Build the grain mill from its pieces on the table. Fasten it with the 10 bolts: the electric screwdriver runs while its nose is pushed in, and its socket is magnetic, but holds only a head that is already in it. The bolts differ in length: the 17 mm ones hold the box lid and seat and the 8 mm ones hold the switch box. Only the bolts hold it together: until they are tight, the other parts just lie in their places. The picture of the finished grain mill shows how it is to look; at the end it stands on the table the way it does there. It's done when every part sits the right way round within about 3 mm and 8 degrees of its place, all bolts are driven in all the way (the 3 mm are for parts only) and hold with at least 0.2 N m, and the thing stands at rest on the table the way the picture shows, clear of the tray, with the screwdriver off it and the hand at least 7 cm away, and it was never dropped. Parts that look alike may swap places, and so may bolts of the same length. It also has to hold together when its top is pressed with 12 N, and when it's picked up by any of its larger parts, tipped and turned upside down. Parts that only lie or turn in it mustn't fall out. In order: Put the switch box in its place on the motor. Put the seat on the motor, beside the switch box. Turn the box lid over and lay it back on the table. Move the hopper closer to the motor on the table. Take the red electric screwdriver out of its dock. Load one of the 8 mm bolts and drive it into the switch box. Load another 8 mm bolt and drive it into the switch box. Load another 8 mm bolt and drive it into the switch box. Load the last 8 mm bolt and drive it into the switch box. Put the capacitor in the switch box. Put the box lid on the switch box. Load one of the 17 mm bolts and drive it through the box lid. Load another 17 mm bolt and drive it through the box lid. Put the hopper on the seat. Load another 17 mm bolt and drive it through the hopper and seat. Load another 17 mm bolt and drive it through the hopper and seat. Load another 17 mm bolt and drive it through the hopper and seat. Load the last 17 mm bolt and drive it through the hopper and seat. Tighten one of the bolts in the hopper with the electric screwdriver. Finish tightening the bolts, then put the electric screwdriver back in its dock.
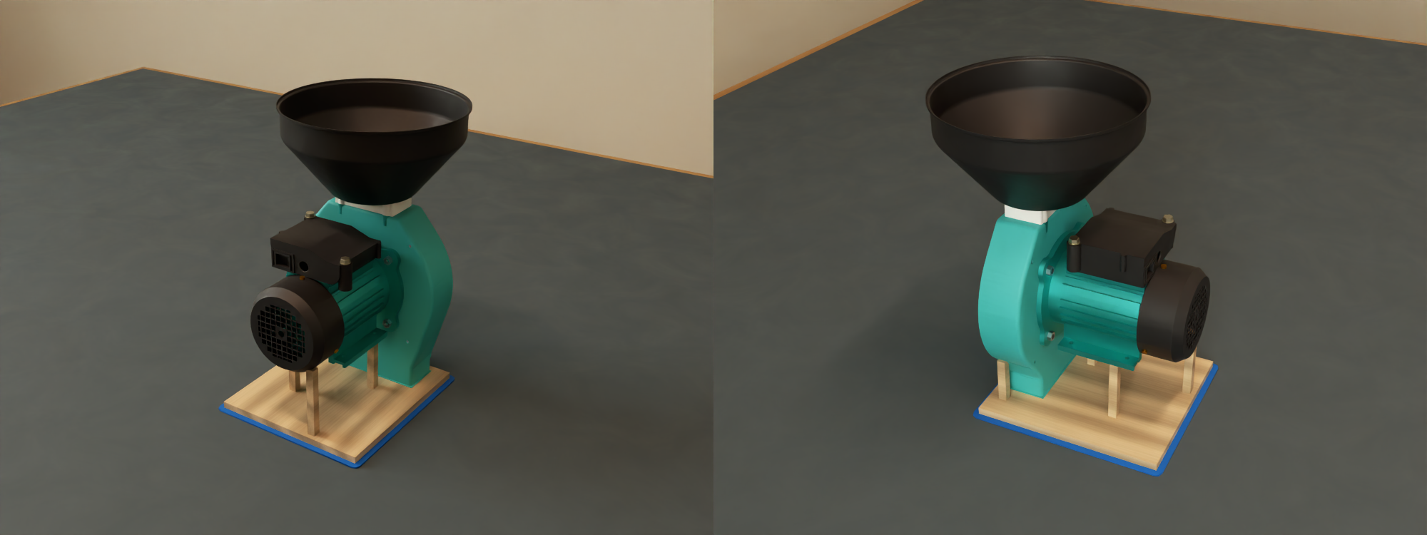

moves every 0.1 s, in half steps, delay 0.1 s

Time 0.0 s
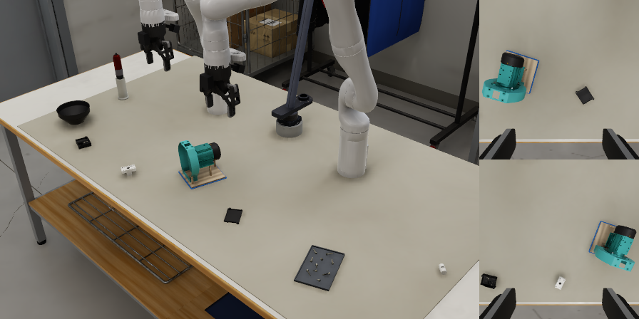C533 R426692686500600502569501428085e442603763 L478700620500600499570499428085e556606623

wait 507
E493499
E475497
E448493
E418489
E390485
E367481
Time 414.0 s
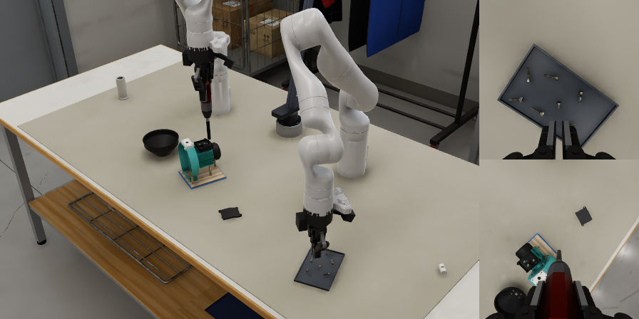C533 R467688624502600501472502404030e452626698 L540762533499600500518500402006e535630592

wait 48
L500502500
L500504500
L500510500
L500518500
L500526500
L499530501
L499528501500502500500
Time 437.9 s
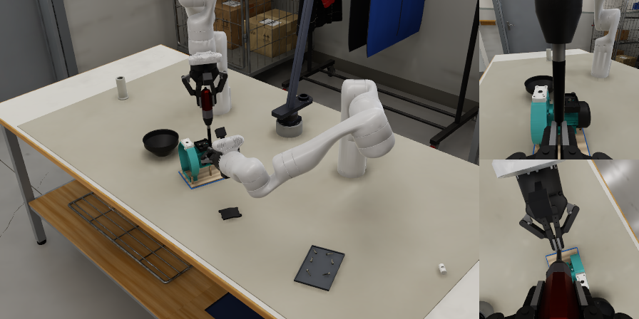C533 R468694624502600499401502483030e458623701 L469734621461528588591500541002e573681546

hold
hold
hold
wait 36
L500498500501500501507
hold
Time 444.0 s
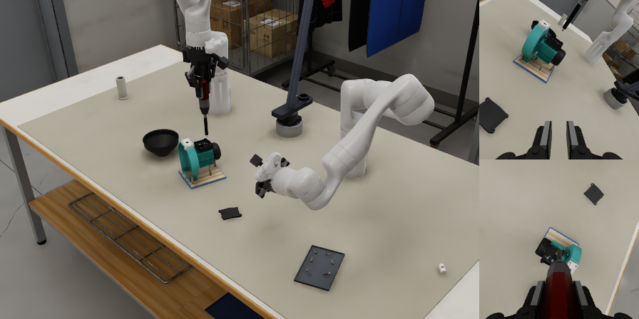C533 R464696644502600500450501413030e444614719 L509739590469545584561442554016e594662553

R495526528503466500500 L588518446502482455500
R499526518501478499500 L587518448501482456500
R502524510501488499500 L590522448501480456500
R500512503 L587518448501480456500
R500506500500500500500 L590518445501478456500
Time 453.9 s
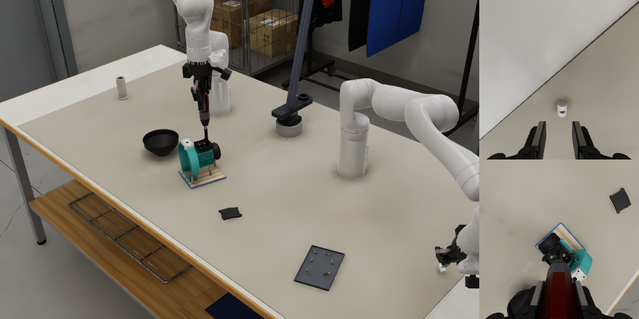C533 R463709649502600501472502404030e438614722 L625761517498586551400496503028e608671552

hold
hold
hold
hold
Re521492504
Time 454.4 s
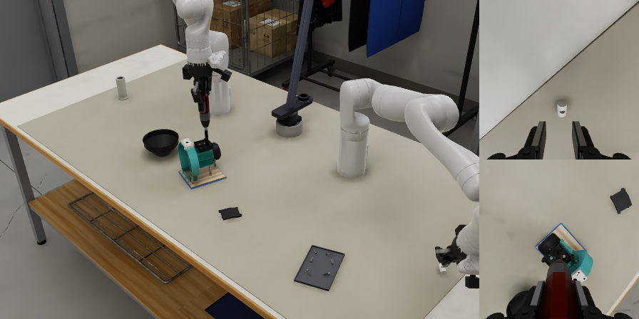C533 R463710649502600501472502404030e438615721 L625761517498586551400496503028e608671552

hold
hold
hold
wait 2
R500500500
R500502500
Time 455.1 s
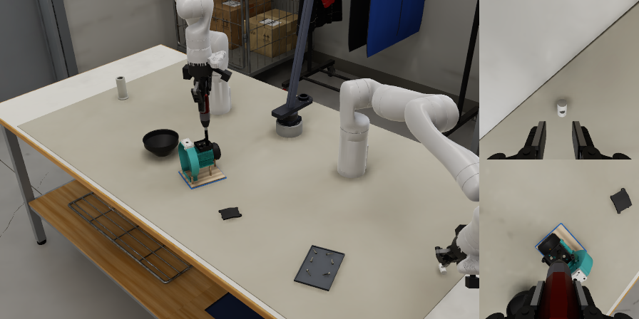C533 R463710649502600501472502404030e440614722 L625761517498586551400496503028e608671552

R500504500
R500508500
R500510500
R500512500
R500512500
R500512500
hold
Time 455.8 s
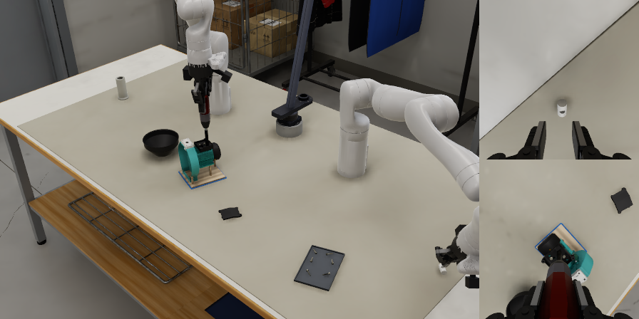C533 R463711649502600502472502404030e440614722 L625761517498586551400496503028e608671552

R499510501
hold
hold
Re513496501
hold
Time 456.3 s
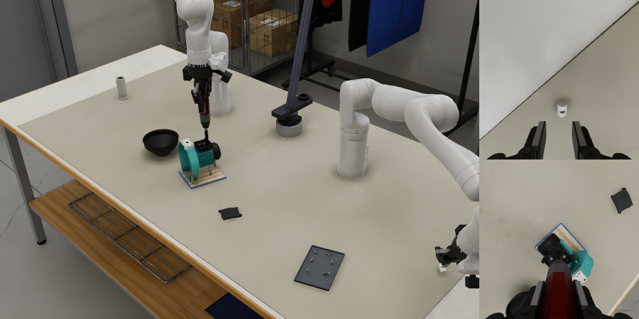C533 R463711649502600501472502404030e440614722 L625761517498586551400496503028e608671552

hold
hold
hold
hold
hold
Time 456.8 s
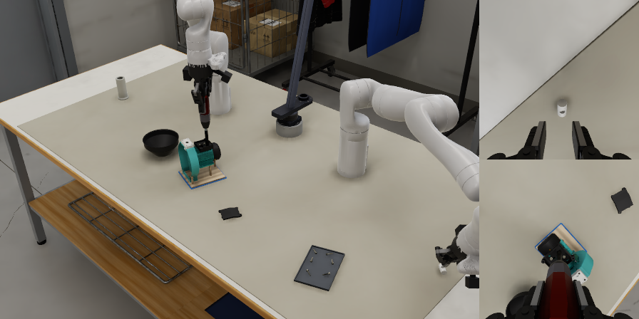C533 R463711649502600501472502404030e442613722 L625761517498586551400496503028e608671552

hold
hold
hold
hold
hold
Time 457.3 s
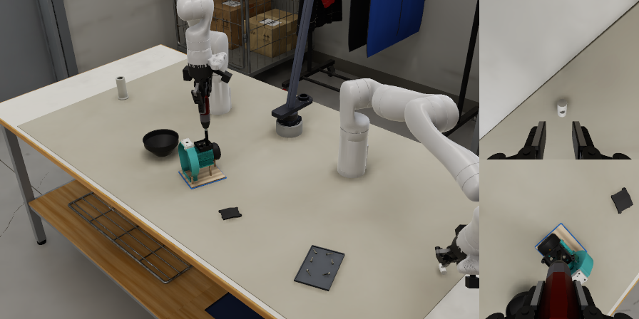C533 R463711649502600501472502404030e442613722 L625761517498586551400496503028e608671552

hold
hold
hold
hold
hold
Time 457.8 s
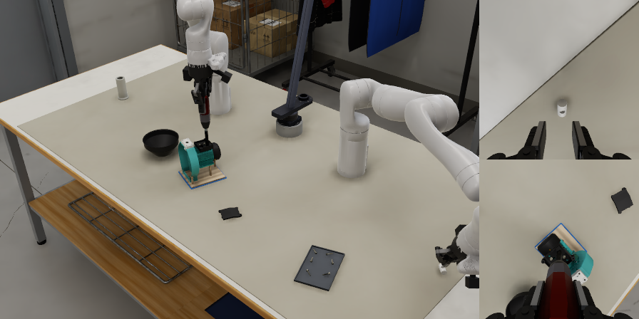C533 R463712649502600501472502404030e442613722 L625761517498586551400496503028e608671552

hold
hold
hold
hold
hold
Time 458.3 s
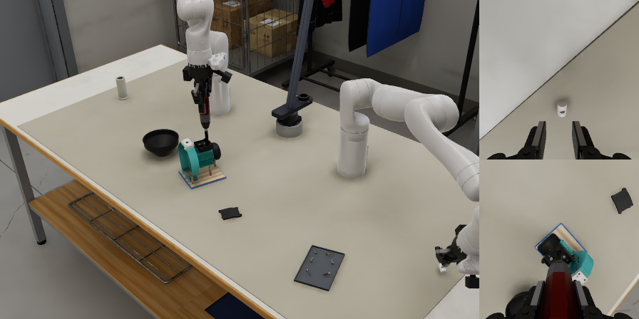C533 R463712649502600501472502404030e442613722 L625761517498586551400496503028e608671552

hold
hold
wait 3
Re516494501
hold
hold
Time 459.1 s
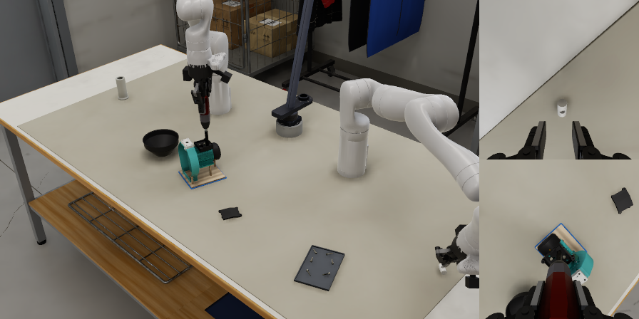C533 R463712649502600501472502404030e443613722 L625761517498586551400496503028e608671552

hold
hold
hold
hold
hold
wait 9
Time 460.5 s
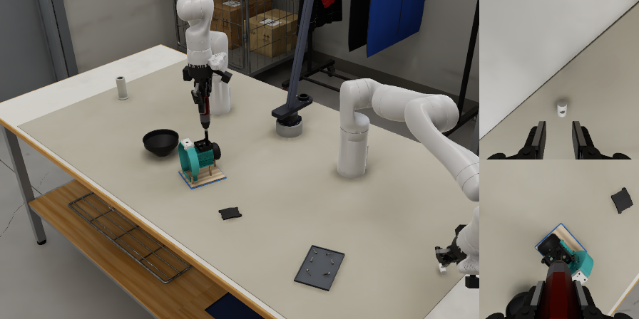C533 R463712649502600501472502404030e444612722 L625761517498586551400496503028e608671552

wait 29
R500506500 L499500499500500497500
R500504500 L497500500500500494500
R501498501 L494500500498500490500
R500490503 L494500500498500487500
R499476501 L493498499498500487500
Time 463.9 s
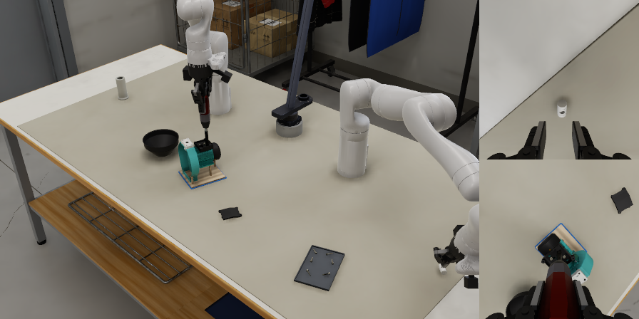C533 R463711649502600501472502404030e444612722 L625761517502586551400500503028e606670552

R494458500500502500500 L493498499500500486500
R482446499501508501500 L497498500500500489500
R466446503501516501500 L497502500500500494500
R445452508500526500500
R427460512500534500500
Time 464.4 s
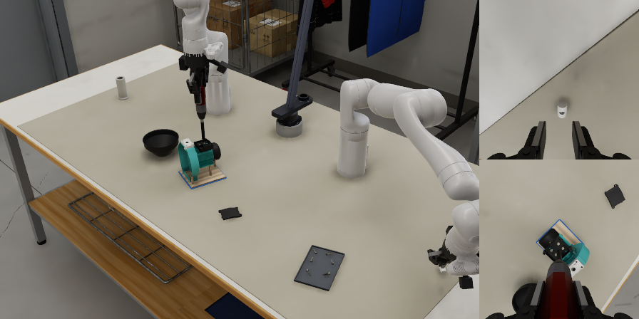C533 R460702649501600502467502406030e445611725 L624761517510586550401510503028e601667552

R411468514500542500500
R405470514500546500500
R401472513500546500500
R398472513500546500500
R398472513500548500500
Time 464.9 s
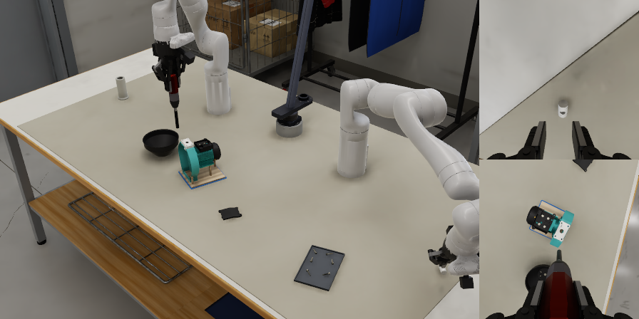C533 R438693653502600501435502424030e441609731 L624761517510586550401510503028e601667552

R398474513500548500500
R397474514501548501500
R396472513501548501500
R397470511500546500500
R397470511499546501500
